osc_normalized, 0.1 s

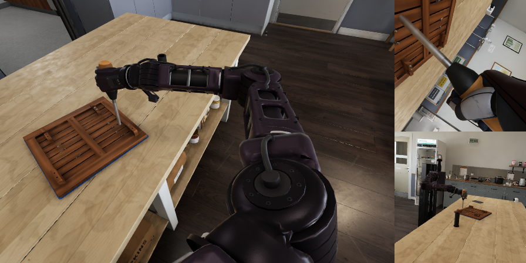R 640 -277 952, 91 -32 -27, 32 95 -5, 0, tips 31 50 88, 17 31 69, 5 25 65, -7 21 62, -18 23 63. Base. Head -51 50. Camera 100 -63 1299, 41 -50 -77, -77 -63 0

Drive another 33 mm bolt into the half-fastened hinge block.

[0.067, 0.025, -0.034, 0.069, 0.072, -0.034, 1.00, 0.000, 0.000, 0.000, -0.005, -0.012, 0.006, 0.000, 0.000, 0.000, 0.000, 0.000, 0.000, 0.000, 0.000, 0.000, 0.000, 0.000, 0.000, 0.000, 0.000]
